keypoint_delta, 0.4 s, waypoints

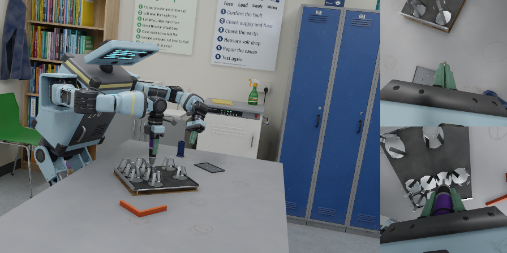R -114 486 1796, 1 100 0, 44 -1 -90, 33. L 65 521 2178, -14 82 -56, -63 36 69, 2. Base. Camera 649, 2 20 98, 99 -11 0

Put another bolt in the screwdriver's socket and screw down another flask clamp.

R499504498513500472484501531 L430527537485436433486440448
